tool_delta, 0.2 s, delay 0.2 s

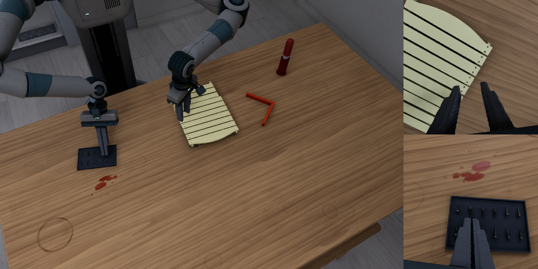R -356 1113 682, 3 87 -50, -100 0 -7, 2. L -52 1015 796, 0 100 0, -52 0 -86, 36. Base. Camera 1133, 2 82 57, 100 -2 0

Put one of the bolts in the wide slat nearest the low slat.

R502499497500500500498 L456525491500500467500 B500500500
